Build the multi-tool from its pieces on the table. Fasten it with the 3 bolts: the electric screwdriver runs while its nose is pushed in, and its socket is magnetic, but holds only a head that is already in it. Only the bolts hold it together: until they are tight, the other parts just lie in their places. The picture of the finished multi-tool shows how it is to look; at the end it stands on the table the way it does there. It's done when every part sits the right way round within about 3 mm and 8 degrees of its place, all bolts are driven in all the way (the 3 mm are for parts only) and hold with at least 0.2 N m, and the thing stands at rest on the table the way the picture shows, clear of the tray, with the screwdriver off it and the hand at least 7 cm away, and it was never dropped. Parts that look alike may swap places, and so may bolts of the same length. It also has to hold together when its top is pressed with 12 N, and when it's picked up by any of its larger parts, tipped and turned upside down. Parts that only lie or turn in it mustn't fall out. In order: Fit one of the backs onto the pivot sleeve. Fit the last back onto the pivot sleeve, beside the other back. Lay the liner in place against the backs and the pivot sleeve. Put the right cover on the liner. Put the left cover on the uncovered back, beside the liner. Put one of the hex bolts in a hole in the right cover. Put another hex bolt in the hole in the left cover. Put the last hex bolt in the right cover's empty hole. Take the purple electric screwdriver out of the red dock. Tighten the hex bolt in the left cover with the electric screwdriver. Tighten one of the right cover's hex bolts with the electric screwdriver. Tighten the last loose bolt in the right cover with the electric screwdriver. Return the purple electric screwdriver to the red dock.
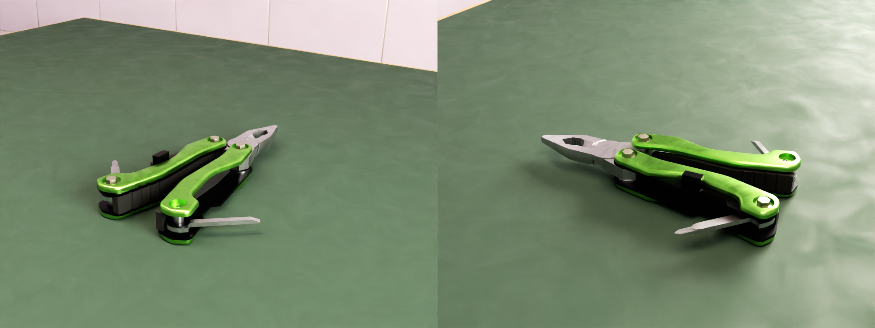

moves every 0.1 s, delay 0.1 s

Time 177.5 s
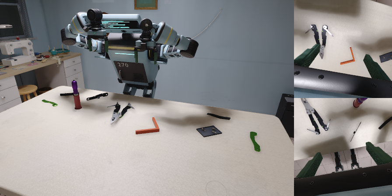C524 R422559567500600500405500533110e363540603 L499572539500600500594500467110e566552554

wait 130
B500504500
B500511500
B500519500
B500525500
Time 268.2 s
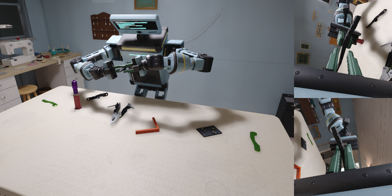C524 R468577536591475468476403508010e368594612 L464578530409526532528596501021e587572538

L498500501
hold
L500500500499500500478
hold
hold
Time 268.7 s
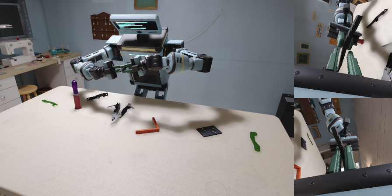C524 R468577536591475468477403508010e368594612 L464578530409526532527596501009e586571538

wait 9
R500500500500500500516
hold
hold
hold
hold
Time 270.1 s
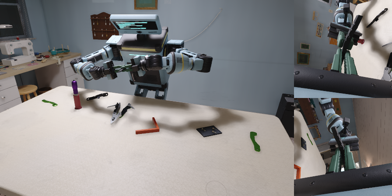C524 R468577536591475468476403508010e369594612 L464578530409526532527596501007e586572538

hold
R500500500
hold
R498501501500500500510
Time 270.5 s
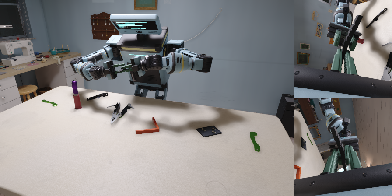C524 R468577536591475468476403508026e369594612 L464579530409526532528596500007e586571538

R494502502
R488504505500500500524
R479506508
R475507509500500500521
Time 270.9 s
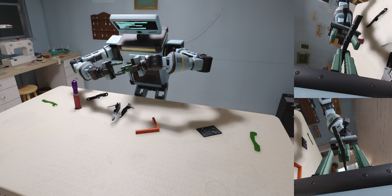C524 R463578538591475468476403508060e366594617 L464578530409526532528596500007e586571538

R480506507
R488504505
R495502502
hold
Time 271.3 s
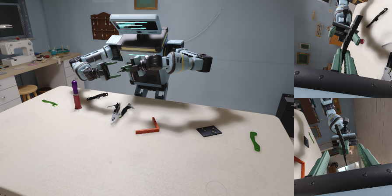C524 R457580540591475468476403508071e363594622 L464578530409526532528596500007e586571538

hold
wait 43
R500494500 L501504500500500497500
R499486500499500500504 L501511500498500492500
R496487503496502505500 L500523500495500485500e493477498
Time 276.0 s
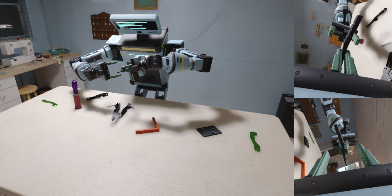C524 R457578540591475468476403508071e363593621 L464580530410529532531595500007e586570538

R492496505491505513509 L501535501493500477500
R489513508487507519500 L501541502492500472500
R487531509485507523507 L502543502492499470500
R485541509484505526500 L503543501491499469500e465461498
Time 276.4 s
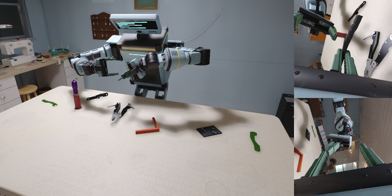C524 R453580543592490463498403524088e359585628 L464595531426561527561578491007e578556536

R484544508484504526506 L504542500490499470500
R483544509483502526500 L505541500490499470500
R482544510484500527507 L506540501490498470500
R483543510485499527500e495485511 L506537500490498470500e444479506
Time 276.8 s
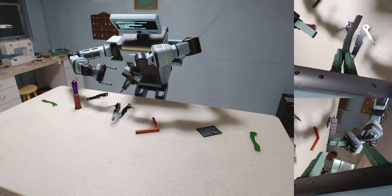C524 R446599546589516458536419546101e356581635 L466614531461591515589542483007e558543536

R484544509485498527506 L506535499490499470500
R484543509486496527500 L504533500493499478500
R484541509488495526503 L502531501496499487500
R487533508490495521500 L502528501498500494500e482509500
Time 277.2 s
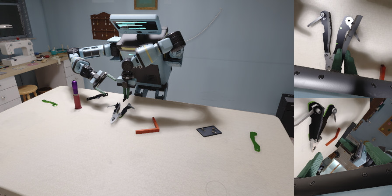C524 R439618551580541455560451563110e354576638 L468629531497600502598504482007e538542539

R491523506494496515500 L501523501
R495513503497497509500 L500514501
R498505501
L499500500
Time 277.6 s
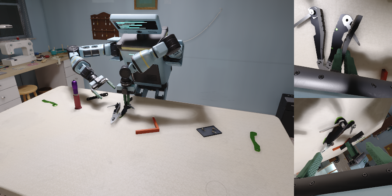C524 R436627553573552455565468570110e354575638 L469637531500600501598500482007e535544538

hold
hold
hold
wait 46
L497502501
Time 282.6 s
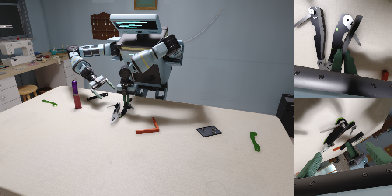C524 R435627553573552456565468569110e354575638 L468637531500600501598501482007e535545538

L492506502
L486511503
L483514502
L485514502
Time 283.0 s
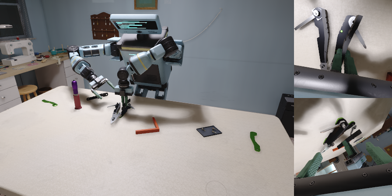C524 R435627553573552456565468569110e354575638 L463642532500600501598500482007e530549538

L491512502
L496510501
L499509500
L500508500500500499500
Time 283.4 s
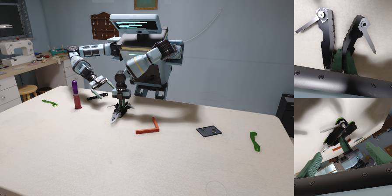C524 R435627553573552456565468569110e354575638 L461647532500600501598500482007e527552539

L500505500
L500502500e498498501
L500500500
L499500499
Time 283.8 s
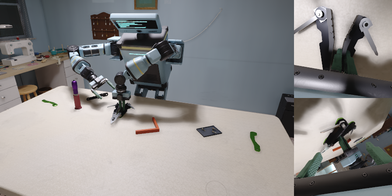C524 R435627553573552456565468570110e355573638 L460648532500600501598500482007e526552539

L500502499
hold
L500499498
hold
L501500498
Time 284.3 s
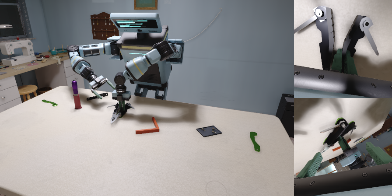C524 R435627553573552456565468569110e355574638 L461648532501600501598500482007e525553539

L501500499
hold
L501499500
L500499501
hold
L500500500500500500500
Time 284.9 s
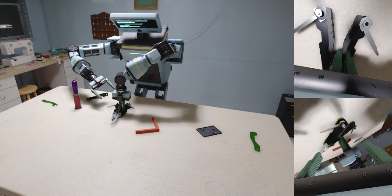C524 R435627553573552456565468569110e355574638 L461648532500600501598500482007e526553539

hold
L500501500
L500501500
L500501500
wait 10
L500501500500500500515
L500501500500500500507
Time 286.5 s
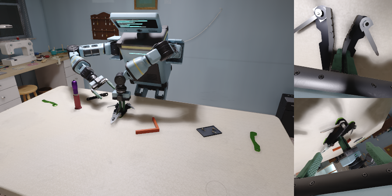C524 R435627553573552456565468569110e355574638 L461649532500600501598500482017e526553539

hold
L499495500
L499487500500500500506
L500477500
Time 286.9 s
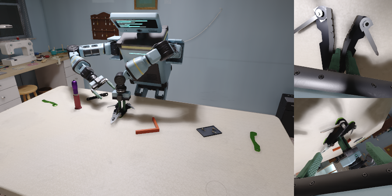C524 R435627553573552456565468569110e355574638 L460646532500600501598500482021e526552539

L500469500500500500504
L500469500
L500475500
L500485500
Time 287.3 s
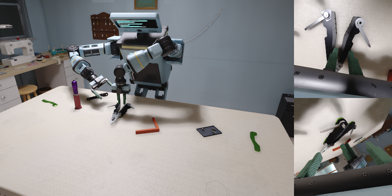C524 R435627553573552456565468569110e355574638 L460634532500600501598500482025e529545540

L500494500
hold
hold
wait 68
R499501503499498504500
